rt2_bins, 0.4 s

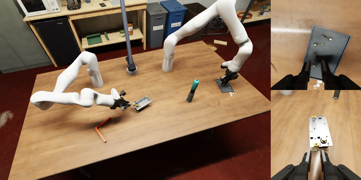R 421 -136 108, -18 69 -70, 97 24 -1, 21. L 412 676 51, 0 0 -100, -3 100 0, 23. Camera 1001 -186 923, -64 13 -76, 26 96 -5

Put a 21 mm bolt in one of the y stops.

0 129 126 134 128 128 128 192 128 128 128 128 128 128 186
